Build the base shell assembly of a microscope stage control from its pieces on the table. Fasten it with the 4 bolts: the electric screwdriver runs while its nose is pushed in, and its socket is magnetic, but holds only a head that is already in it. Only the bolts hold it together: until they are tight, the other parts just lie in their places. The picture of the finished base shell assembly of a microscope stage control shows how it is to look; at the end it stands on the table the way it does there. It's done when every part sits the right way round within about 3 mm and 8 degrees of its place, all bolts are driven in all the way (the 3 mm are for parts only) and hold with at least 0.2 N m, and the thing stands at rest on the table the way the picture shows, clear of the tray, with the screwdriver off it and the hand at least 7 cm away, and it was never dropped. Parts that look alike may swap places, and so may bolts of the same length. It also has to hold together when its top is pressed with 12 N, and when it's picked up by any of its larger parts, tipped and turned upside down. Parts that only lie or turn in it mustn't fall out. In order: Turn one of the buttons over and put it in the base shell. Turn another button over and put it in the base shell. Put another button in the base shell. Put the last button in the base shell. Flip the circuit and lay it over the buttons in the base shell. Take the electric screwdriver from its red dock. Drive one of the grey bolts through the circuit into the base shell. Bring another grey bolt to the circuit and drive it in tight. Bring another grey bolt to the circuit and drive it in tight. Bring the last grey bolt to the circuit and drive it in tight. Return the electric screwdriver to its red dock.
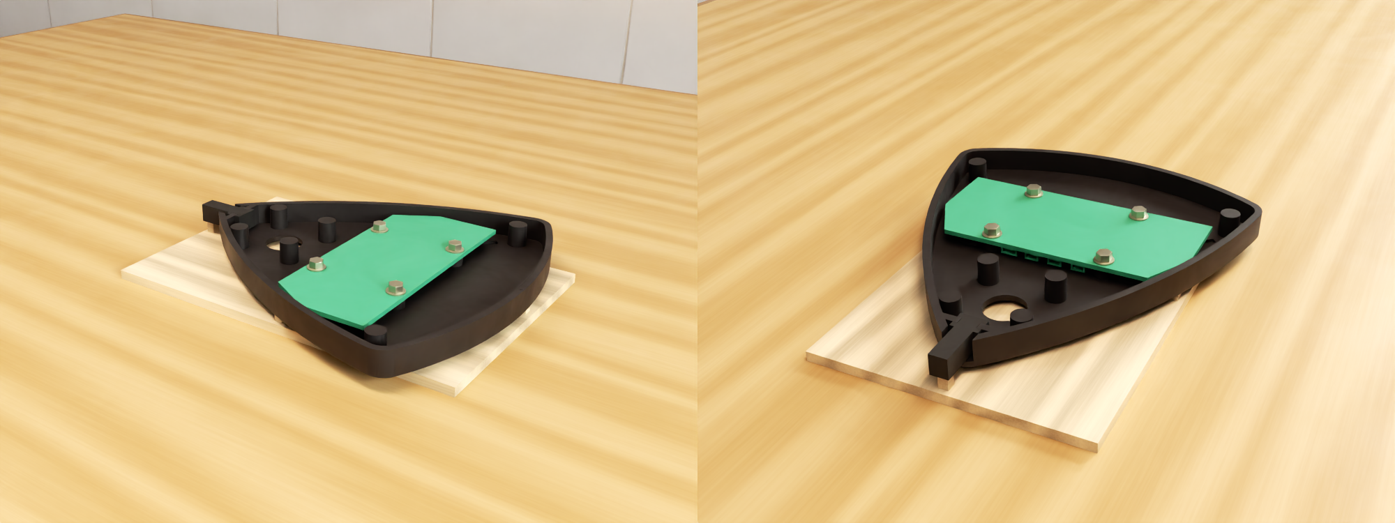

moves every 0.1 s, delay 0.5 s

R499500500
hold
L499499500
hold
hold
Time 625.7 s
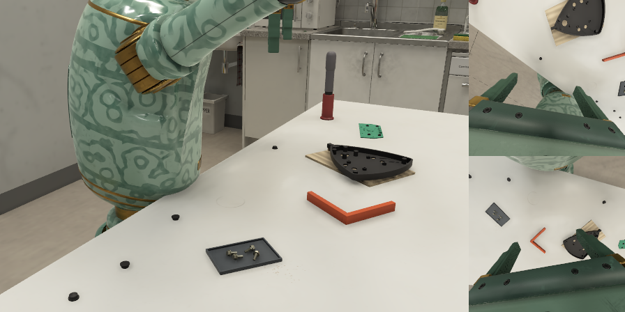C519 R523531501500600501504499600110e519492431 L534530570495600501491501400110e526501637

R500499500
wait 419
R499500500 L500500500
hold
hold
R500500500 L499500500e499497501
hold
Re498495498 L499501500e497494502
R500501500
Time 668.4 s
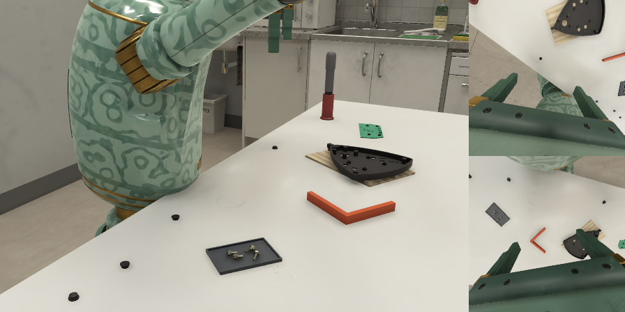C519 R523531501500600501504499600110e519492431 L534530570495600501491501400110e526501637

Re497492498 Le496492502
Re497491498 Le496491503
Re497490498 Le495489503
Re497491498 Le496491502
R500501500e497490498 Le496491502
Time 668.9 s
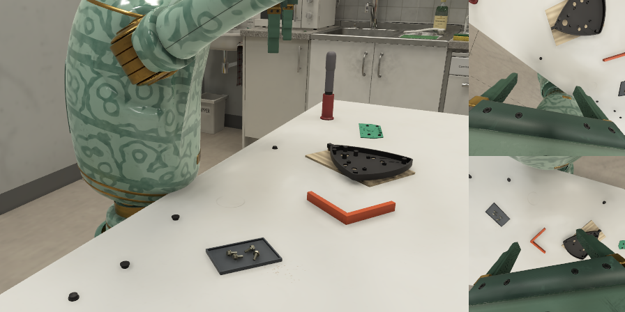C519 R523531502500600501504499600110e518490431 L534531570495600501491501400110e525499638

Re497490498 Le495490502
Re496489498 Le495489502
Re496489498 Le495489502
Re497490499 Le495489502
Re497490499 Le495489501
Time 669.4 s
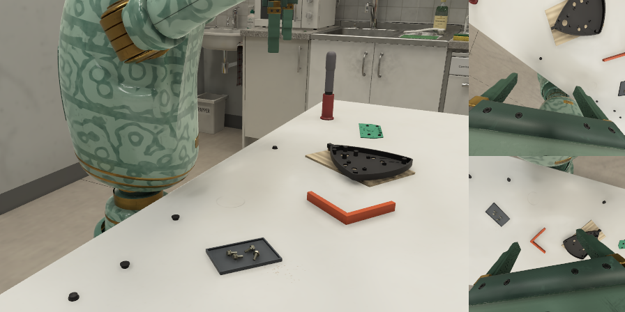C519 R523531502499600501504499600110e517485430 L534531570495600501491501400110e523493639

L499499500e496490501
R499499500e497491499 Le496490501
hold
Re497491499 L500498500e496491500
hold
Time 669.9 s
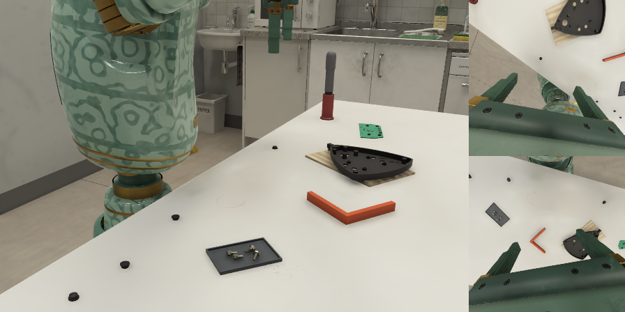C519 R523531502499600501504499600110e515479430 L534531570495600501491501400110e520487640

R499498500e498491500 Le496491500
R499499500
hold
L499499500
hold
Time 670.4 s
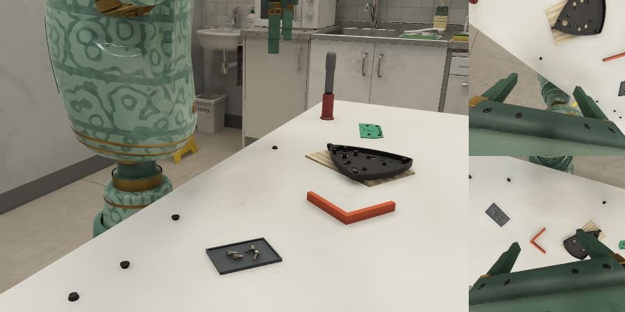C519 R523531502500600501504499600110e514475429 L534530570495600501491501400110e519483640

hold
L499499500
hold
hold
hold
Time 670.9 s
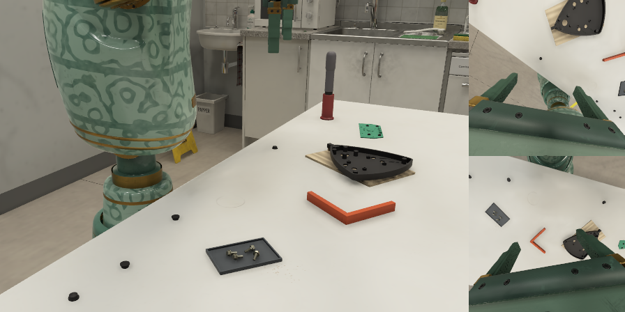C519 R523531502500600501504499600110e513474429 L533530570495600501491501400110e518481640

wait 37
L499500499
L498501496498499501500
L495501493496498503500
L493502490494496504500e499503502
L491502487492495505500
L488502483489494507500e498506503
L486501479487492509500
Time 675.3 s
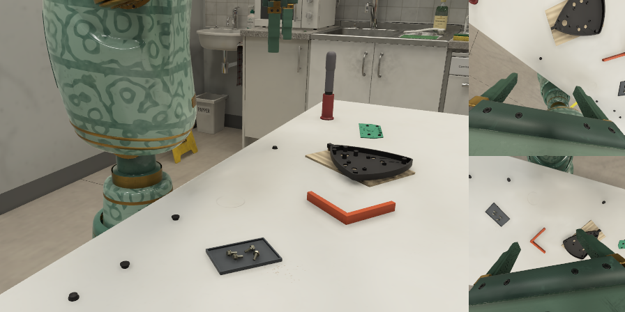C519 R523531502500600501504499600110e513474429 L533530570495600501491500400110e518482640

L484498476486489511500e498509504
L482495473484487514500e498508504
L480491470483486517500e497510505
L480486467481483520500e496513505
L482479466480480523500e495513506
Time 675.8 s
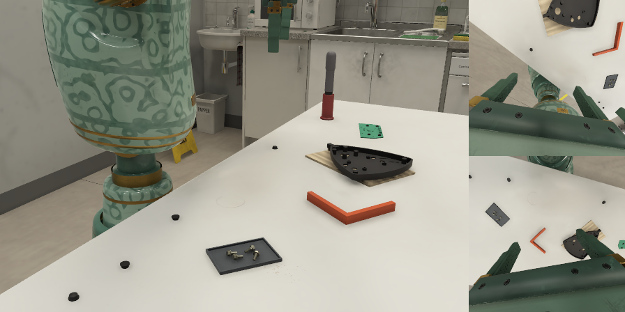C519 R522531502500600501504499600110e513474429 L528531563486598485501485401110e518485641

L484474465480478527500e495516506
L490468466480476531500e494516506
L496462469480474536500e493516507
L504457473480472540500
L514454478480471545500e492518508
